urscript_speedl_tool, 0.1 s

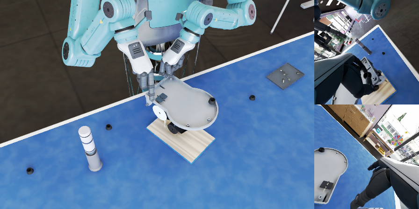R -39 657 604, 0 100 0, 44 0 -90, 72, tips 15 -12 123, 15 105 124, 6 44 74. L 50 766 752, 0 100 0, 70 0 72, 9, tips 17 -30 107, 18 -62 108, 6 -45 63. Base. Camera 980, 0 78 63, 100 0 0

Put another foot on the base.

speedl(in_tool([0.000, 0.000, 0.000, 0.00, 0.00, 0.00]), a=5) # right
rq_move(65) # right
set_thumb([0.000, 0.000, 0.000]) # right
set_index([0.000, 0.000, 0.000]) # right
set_middle([0.000, 0.000, 0.000]) # right
speedl(in_tool([0.004, 0.004, 0.025, 0.00, 0.00, 0.00]), a=5) # left
rq_move(255) # left
set_thumb([0.000, 0.000, 0.000]) # left
set_index([0.000, 0.000, 0.000]) # left
set_middle([0.000, 0.000, 0.000]) # left
set_base([0.000, 0.000, 0.00])
